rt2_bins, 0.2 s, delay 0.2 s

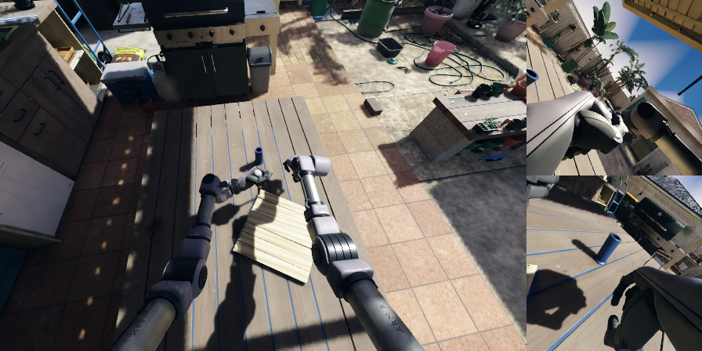R 684 -135 819, 0 1 -100, 87 49 0, 5, tips 15 32 108, 22 61 110, 5 44 74, -11 40 66, -27 37 59. L 569 -38 962, -35 -93 11, -93 35 -7, 0, tips 35 -63 104, 21 -37 69, 5 -36 69, -11 -32 63, -26 -32 57. Base. Head 0 60. Camera 227 0 1595, 50 0 -87, 0 -100 0

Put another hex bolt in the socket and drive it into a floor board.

0 128 128 128 128 128 128 240 128 128 128 128 128 128 128 128 128 128 128 128 128 128 128 128 127 128 128 128 128 255 128 128 128 128 129 128 128 128 128 128 128 128 128 128 128 128 128 128 128 128
